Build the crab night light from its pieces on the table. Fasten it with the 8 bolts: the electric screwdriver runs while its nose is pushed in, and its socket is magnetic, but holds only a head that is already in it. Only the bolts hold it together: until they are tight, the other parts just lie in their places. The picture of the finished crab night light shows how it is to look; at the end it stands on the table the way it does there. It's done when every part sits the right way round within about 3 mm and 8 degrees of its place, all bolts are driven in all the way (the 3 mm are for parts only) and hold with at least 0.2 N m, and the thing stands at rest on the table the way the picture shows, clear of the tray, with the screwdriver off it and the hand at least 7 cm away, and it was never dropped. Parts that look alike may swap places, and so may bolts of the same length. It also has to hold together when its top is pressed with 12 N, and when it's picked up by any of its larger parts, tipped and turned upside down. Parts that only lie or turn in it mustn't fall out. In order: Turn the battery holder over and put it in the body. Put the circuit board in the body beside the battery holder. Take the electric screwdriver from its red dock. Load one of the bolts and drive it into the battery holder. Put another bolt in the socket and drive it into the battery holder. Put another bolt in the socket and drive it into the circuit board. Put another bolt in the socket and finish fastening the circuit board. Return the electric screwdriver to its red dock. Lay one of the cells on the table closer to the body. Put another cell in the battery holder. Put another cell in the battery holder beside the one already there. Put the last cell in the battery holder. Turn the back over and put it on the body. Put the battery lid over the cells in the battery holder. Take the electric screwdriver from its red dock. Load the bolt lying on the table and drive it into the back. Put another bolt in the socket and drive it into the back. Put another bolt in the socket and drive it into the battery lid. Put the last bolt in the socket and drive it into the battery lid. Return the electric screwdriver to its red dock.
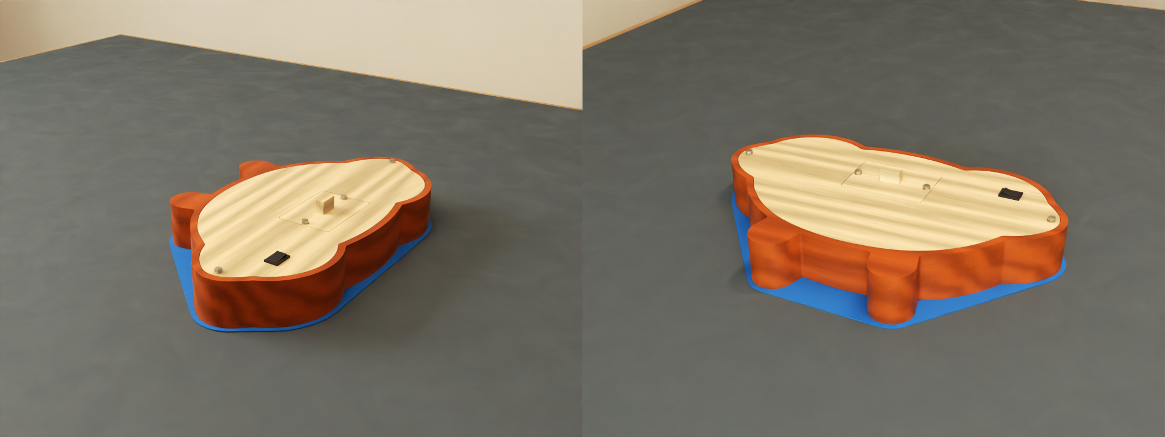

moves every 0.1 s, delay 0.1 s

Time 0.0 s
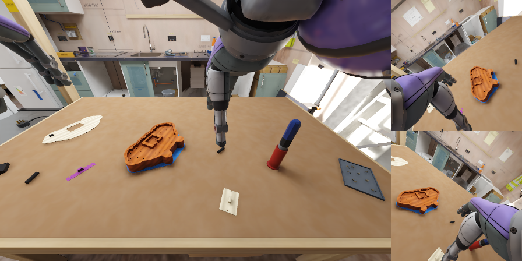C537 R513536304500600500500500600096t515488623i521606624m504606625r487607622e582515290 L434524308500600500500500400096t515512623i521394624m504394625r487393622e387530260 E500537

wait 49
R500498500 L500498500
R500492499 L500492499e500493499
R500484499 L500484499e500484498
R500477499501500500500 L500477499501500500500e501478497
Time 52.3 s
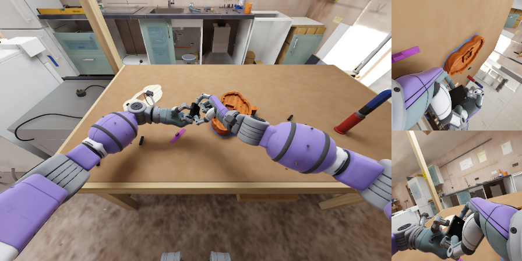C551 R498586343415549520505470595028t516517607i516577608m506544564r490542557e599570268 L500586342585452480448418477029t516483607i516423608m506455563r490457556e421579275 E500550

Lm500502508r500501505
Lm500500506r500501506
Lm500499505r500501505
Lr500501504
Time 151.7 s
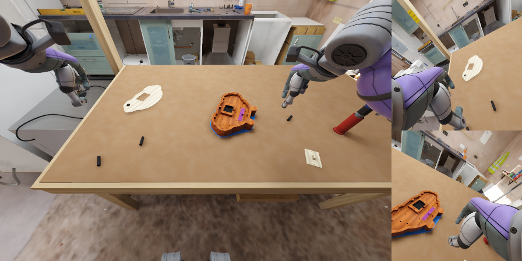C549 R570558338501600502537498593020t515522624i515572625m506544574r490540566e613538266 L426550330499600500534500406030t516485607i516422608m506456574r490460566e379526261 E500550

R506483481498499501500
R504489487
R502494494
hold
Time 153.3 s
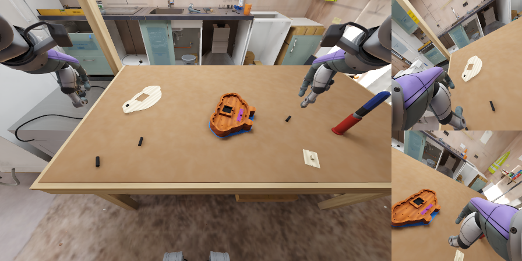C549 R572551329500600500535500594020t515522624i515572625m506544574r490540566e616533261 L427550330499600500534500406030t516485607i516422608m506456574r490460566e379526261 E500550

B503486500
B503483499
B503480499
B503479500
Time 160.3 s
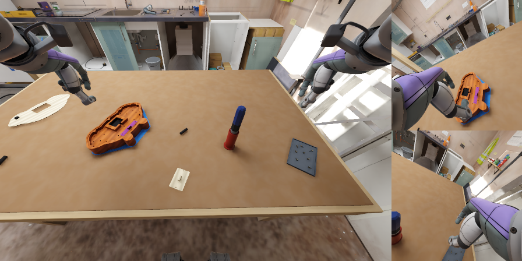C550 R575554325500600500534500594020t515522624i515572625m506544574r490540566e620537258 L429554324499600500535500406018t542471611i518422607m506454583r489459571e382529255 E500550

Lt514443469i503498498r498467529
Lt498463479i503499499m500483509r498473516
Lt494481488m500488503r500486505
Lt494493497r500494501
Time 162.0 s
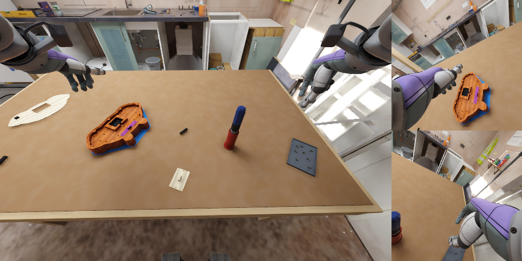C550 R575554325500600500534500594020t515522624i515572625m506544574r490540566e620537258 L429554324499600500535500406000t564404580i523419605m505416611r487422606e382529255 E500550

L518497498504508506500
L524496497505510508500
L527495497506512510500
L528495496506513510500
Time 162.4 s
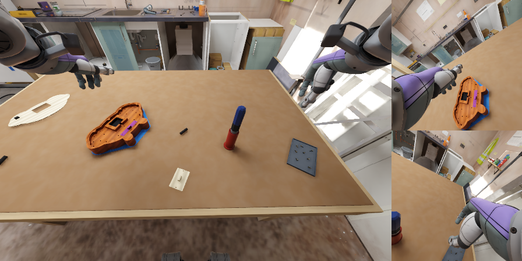C550 R575554325500600500534500594020t515522624i515572625m506544574r490540566e620537258 L436552324492599506524508403000t564404580i523419605m505416611r487422606e384529259 E500550

L529496496506514510500
L530496496506514510500
L530497497506513510500
L530497497506513510500e516496521
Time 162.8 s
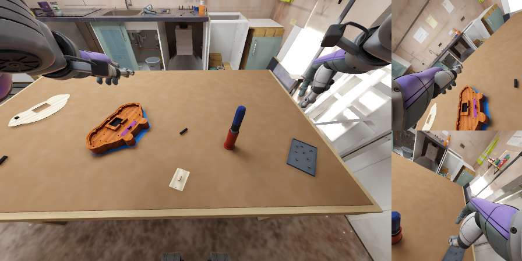C550 R575554325500600500534500594020t515522624i515572625m506544574r490540566e620537258 L448550323479596518502519402000t564404580i523419605m505416611r487422606e389529267 E500550

L532498496506513510500
L536498494506514511500
L539499494506514510500
L542498495506514510500e531490528
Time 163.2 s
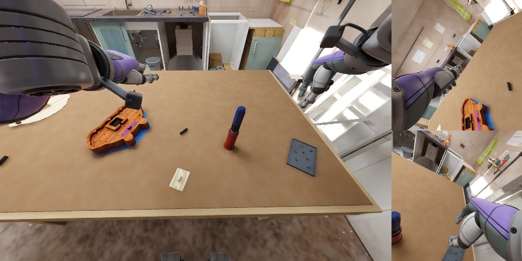C550 R575554325500600500534500594020t515522624i515572625m506544574r490540566e620537258 L462549321469590532479527406000t564404580i523419605m505416611r487422606e398529278 E500550

L542499495506513510500e533481526
L543501495506514510500e534479523
L542502495506514510500e535479520
L542502495506514510500
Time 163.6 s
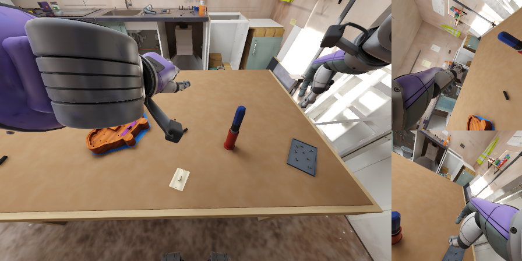C550 R575554325500600500534500594020t515522624i515572625m506544574r490540566e620537258 L480549320464580547456530415000t564404580i523419605m505416611r487422606e412522289 E500550

L542502494506514510500e538489516
Re500499499 L541501495506514509500
L540504496507514509500e536493511
L539507496506514510500
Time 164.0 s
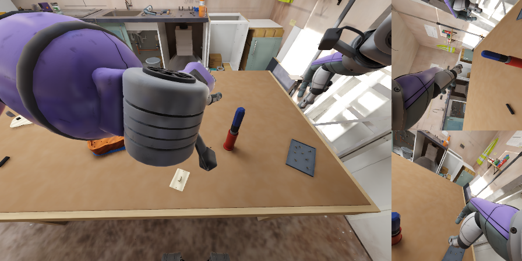C550 R576552322500600500534500594020t515522624i515572625m506544574r490540566e621535254 L499547315464570562435529429000t564404580i523419605m505416611r487422606e429515293 E500550

L537508496506514510500
L533516495506513510500
L530522495506514510500
L528525496506514509500
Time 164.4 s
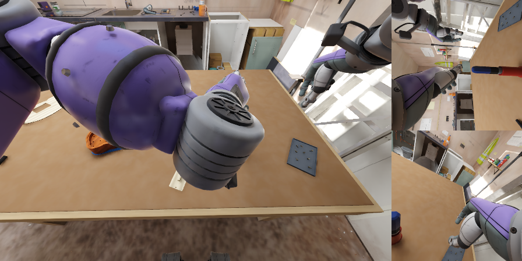C550 R575553325500600500534500594020t515522624i515572625m506544574r490540566e620537258 L515553317467557575418523447000t564404580i523419605m505416611r487422606e444516300 E500550

L526526496506514509500
L526527496506514510500
L527528496506514510500
L527528496506514510500
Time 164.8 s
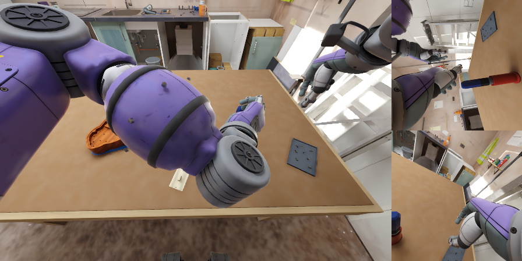C550 R575554325500600500534500594020t515522624i515572625m506544574r490540566e620537258 L527564315476545586406514467000t564404580i523419605m505416611r487422606e454519301 E500550

L523525499505512509500
L518522503505510507500
L511517510503507504500e497515501
L504512516501504502500e486519502
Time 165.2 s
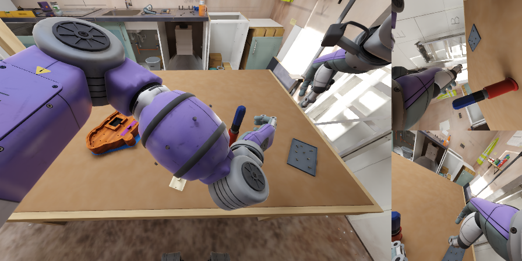C550 R575554325500600500534500594020t515522624i515572625m506544574r490540566e620537258 L538574315487535593401502485000t564404580i523419605m505416611r487422606e462523301 E500550

L499509519
L498506516
L499503511
hold
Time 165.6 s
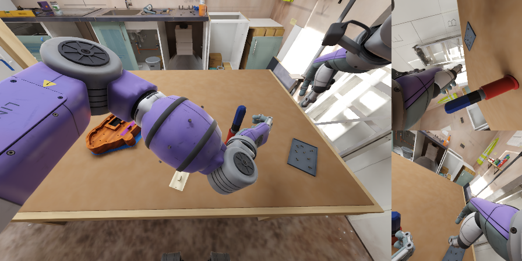C550 R575553325500600500534500594020t515522624i515572625m506544574r490540566e620537258 L539578322489534593401501488000t564404580i523419605m505416611r487422606e457528302 E500550

hold
hold
hold
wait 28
L499501504e496504500
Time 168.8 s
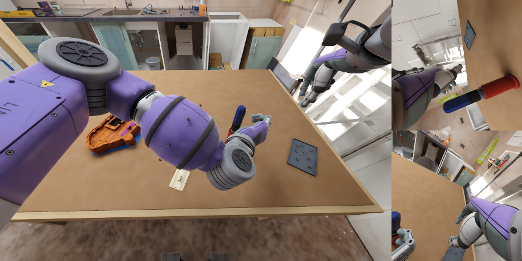C550 R575553325500600500534500594020t515522624i515572625m506544574r490540566e620537258 L539578324489534593401501488000t564404580i523419605m505416611r487422606e457528302 E500550

L498504511e490512500
L498507517e487514499
L498508521499500501500
L497508522
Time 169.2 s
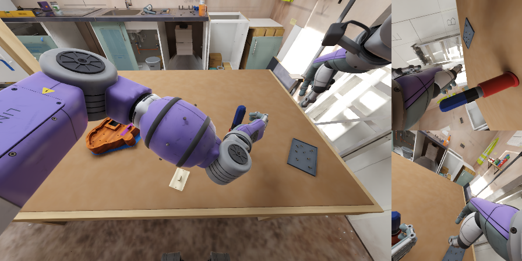C550 R575553325500600500534500594020t515522624i515572625m506544574r490540566e620537258 L538580328489534593401501488000t564404580i523419605m505416611r487422606e453532301 E500550

L497510522
L497508521
L497506517
L497505512
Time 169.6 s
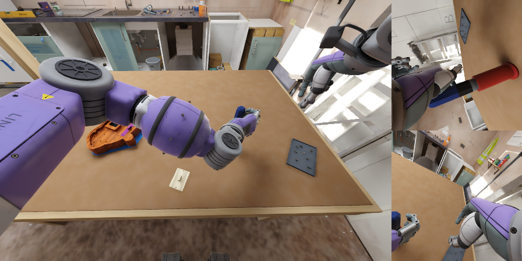C550 R575554325500600500534500594020t515522624i515572625m506544574r490540566e620537258 L537585337489535593401500488000t564404580i523419605m505416611r487422606e451535301 E500550

L497503507
L495501503
L493500499e494495501
L494499498
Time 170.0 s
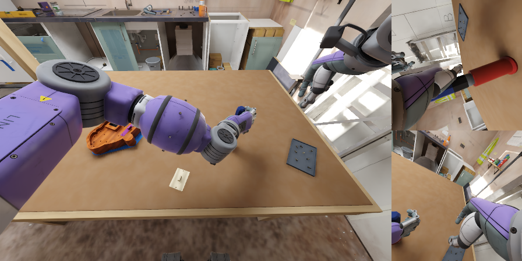C550 R575554325500600500534500594020t515522624i515572625m506544574r490540566e620537258 L535586341489535593401500488000t564404580i523419605m505416611r487422606e449536301 E500550

L497500498
hold
L500500500
Li499513493m500514492r501513492
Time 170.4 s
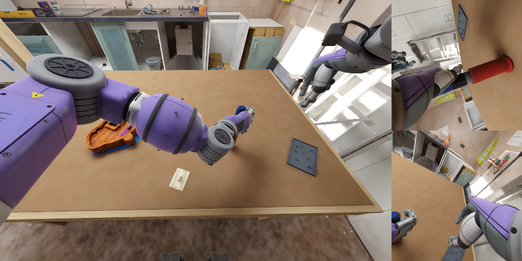C550 R575553325500600500534500594020t515522624i515572625m506544574r490540566e620537258 L533585340489535593401500488000t564404580i523419605m505416611r487422606e448534301 E500550

hold
Li499513493m500514492r500513492
Li500508494m500512490r500511490
Li500499501m500510490r500510490
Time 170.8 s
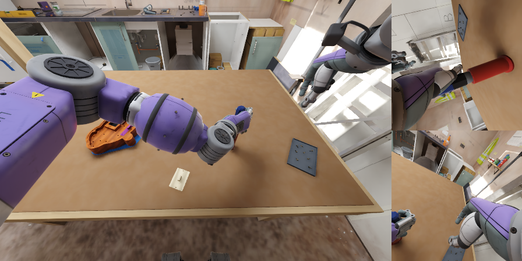C550 R575553325500600500534500594020t515522624i515572625m506544574r490540566e620537258 L533585340489535593401500488000t564404580i522432598m505430603r488435598e448534301 E500550

Lm500509489r500508489
Lm500507489r500506489
Lm500504495r500506489
Li500502498m500501499r500505491
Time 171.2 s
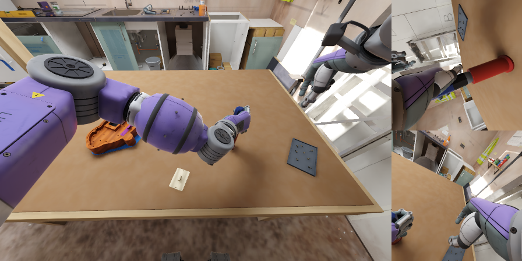C550 R575553325500600500534500594020t515522624i515572625m506544574r490540566e620537258 L533585340489535593401500488000t564404580i522431599m505441592r487445586e448534301 E500550

L501500499i500503498m500501499r500500499
L501500499t498499500i500503498m500501498r500501499
L501500500t496498499i500504497r500501498
L502500500t495497499i500504497m500502497r500501498
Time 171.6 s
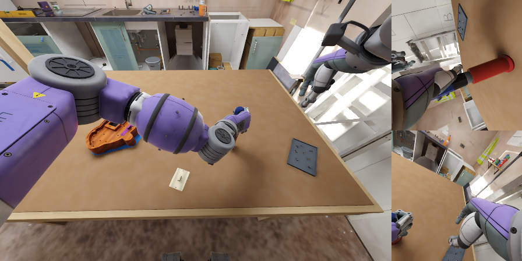C550 R575553325500600500534500594020t515522624i515572625m506544574r490540566e620537258 L534585341489534593401500488000t564404580i522434597m505443590r488449581e448534301 E500550

L502500500t495498499i500504496m501502497r500501497
L502500500t495498499i500504496m500502497
L502500500m500502497
Lt497499499m500502497r500501497
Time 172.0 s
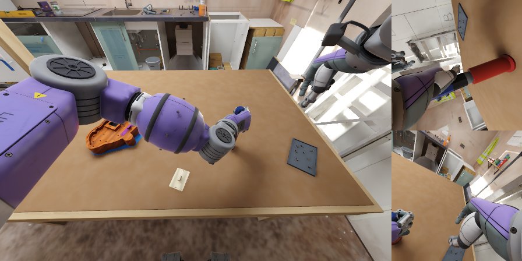C550 R575553325500600500534500594020t515522624i515572625m506544574r490540566e620537258 L534585341489534593401500488000t558401579i522437594m505445589r488450580e448534301 E500550

L502500499i500503498
L502501500m500502497
Li500503498m500502497r500501497
L501501500t499500500i500502497m500502497
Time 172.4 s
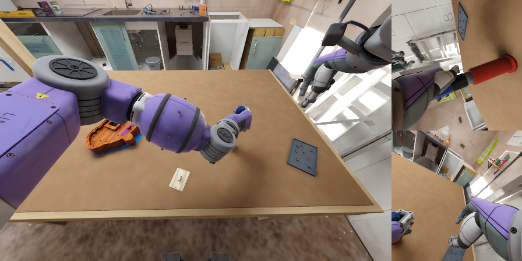C550 R575553325500600500534500594020t515522624i515572625m506544574r490540566e620537258 L535585342489534593401500488000t555400578i522440593m505446588r488451579e449534301 E500550

L501501500i500502497m500502496
Li500502497r500501497
L501501499
Li500502497m500502496
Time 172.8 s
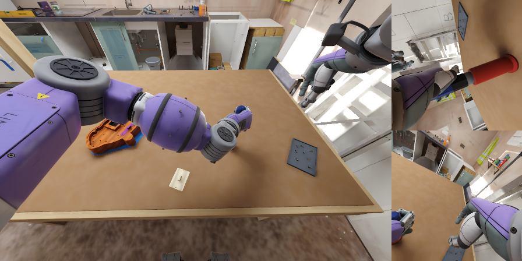C550 R575553325500600500534500594020t515522624i515572625m506544574r490540566e620537258 L535585342489534593401500488000t554400578i522441592m505448587r488452579e449534301 E500550

Li500502497r500501497
hold
Li500502497
Lr500501497
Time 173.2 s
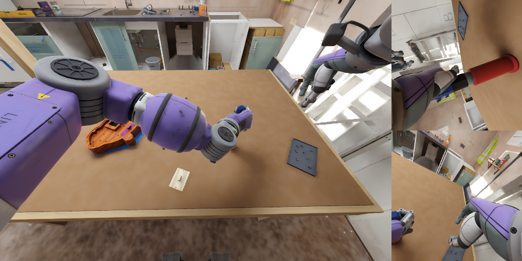C550 R575553325500600500534500594020t515522624i515572625m506544574r490540566e620537258 L536585342489534593401500488000t554400578i522442591m505449587r488453578e449534301 E500550

Li500502497
hold
Li500502497m500501496
Lr500501497
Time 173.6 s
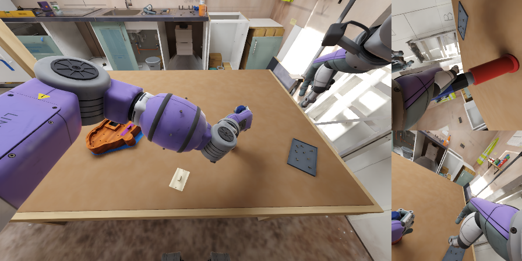C550 R575553325500600500534500594020t515522624i515572625m506544574r490540566e620537258 L536585342489534593401500488000t554400578i522443591m505449587r488454578e449534301 E500550

hold
Lm500501496
Li500502497
Lm500501496
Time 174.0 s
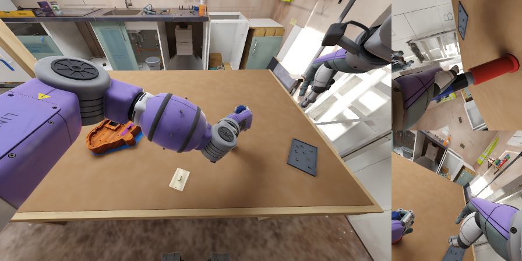C550 R575553325500600500534500594020t515522624i515572625m506544574r490540566e620537258 L536585342489534593401500488000t554400578i523443591m505450586r488455577e449534301 E500550

hold
Lm500501496
Li499502497
hold
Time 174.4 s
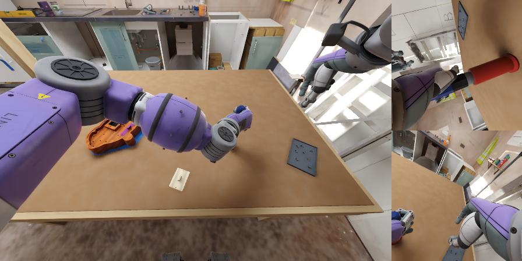C550 R575553325500600500534500594020t515522624i515572625m506544574r490540566e620537258 L536585342489534593401500488000t554400578i523443591m505450586r488455577e449534301 E500550

Lm500501496r500501497
L500498497i500502497
L500492497
L500485498i500502497m500501496
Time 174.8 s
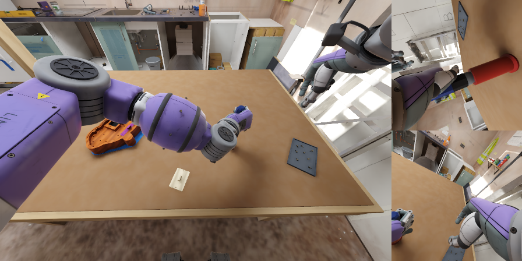C550 R575553325500600500534500594020t515522624i515572625m506544574r490540566e620537258 L536585342489534593401500488000t554400578i522444591m505451586r488456577e449534301 E500550

L500480498i500502497m500501496r500500497
L500477499499500500500t503501501i500502497e497481500
L500471500t506502501i500502497m500501496
L500465500t508503502r500500497
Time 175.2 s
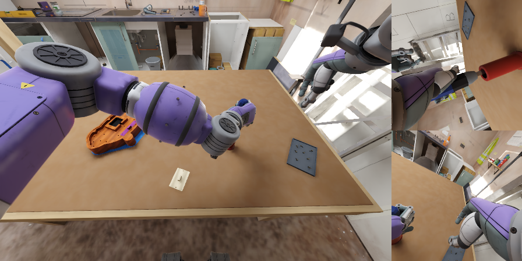C550 R575554325500600500534500594020t515522624i515572625m506544574r490540566e620537258 L536576342489534593401500489000t555401578i522446590m505452585r488457576e448530301 E500550

L500464499499500500500t508503502m500501496e496474499
Re500500500 L500462500i501502497m500501496r500500497
L500462500
L500463500t501501500m500501496r500500496
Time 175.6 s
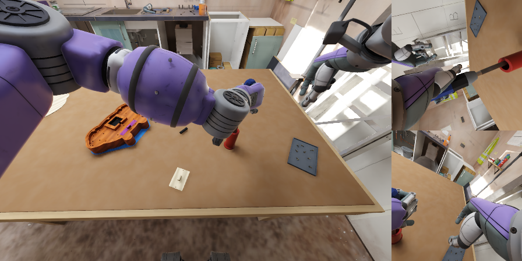C550 R575553325500600499534501594020t515522624i515572625m506544574r490540566e620537258 L536562341489535593401499489000t564403580i521446589m505453584r489457576e447517301 E500550

L500477499i500502497
L500481500m500501496
L500491501i500502497r500500496
hold
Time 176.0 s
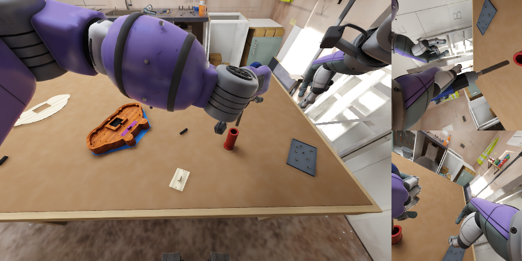C550 R575554325500600500534500594020t515522624i515572625m506544574r490540566e620537258 L536551342489535593401499489000t563403579i522447589m505454584r489458575e445511299 E500550

Li500502497m500501496
Lr499500496
Li500502497
Lm500501496
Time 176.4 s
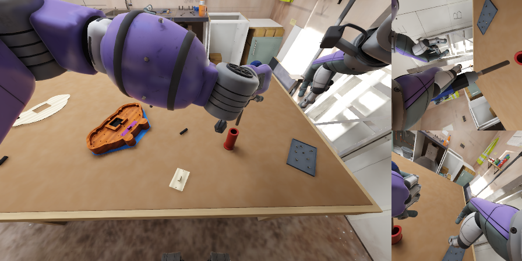C550 R575554325500600500534500594020t515522624i515572625m506544574r490540566e620537258 L536551342489535593401500489000t563403579i522449589m505455583r489460574e445510299 E500550

Li500502497r500500496
Lm500501496
hold
Li500502496m500501495
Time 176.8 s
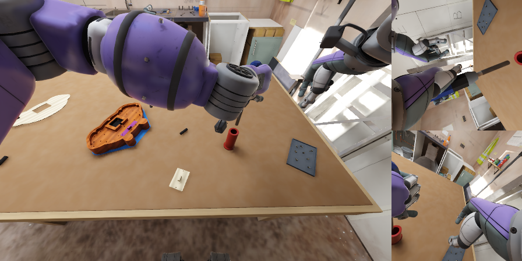C550 R575554325500600500534500594020t515522624i515572625m506544574r490540566e620537258 L536551342489535593401500489000t563403579i522450588m505456583r489461574e445511299 E500550

Lr500500496
hold
hold
Li500502496r500499496
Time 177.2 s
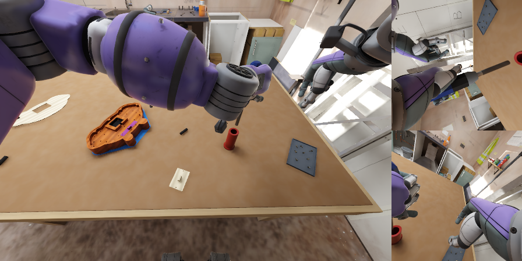C550 R575554325500600500534500594020t515522624i515572625m506544574r490540566e620537258 L536551342489535593401500489000t563403579i522451588m505457582r489461573e445511299 E500550

hold
hold
Lm500500495
Lr499499496
